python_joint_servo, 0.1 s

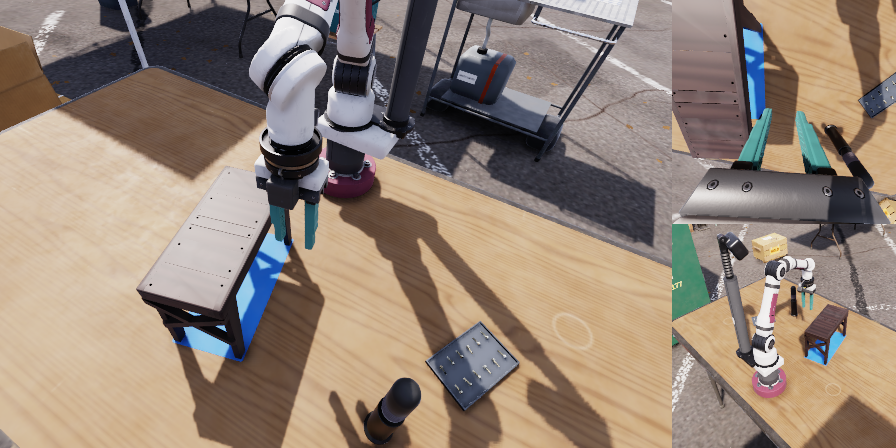R joints -16 21 94 -21 75 -18, 390 110 225, 2 1 -100, -22 98 1, 35. Camera 645 293 619, -59 -28 -76, -49 87 7
arm.servo_j([-0.272, 0.364, 1.645, -0.360, 1.315, -0.316])
arm.gripper.move(0.035)

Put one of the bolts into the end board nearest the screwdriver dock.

arm.servo_j([-0.269, 0.357, 1.656, -0.350, 1.299, -0.322])
arm.gripper.move(0.030)
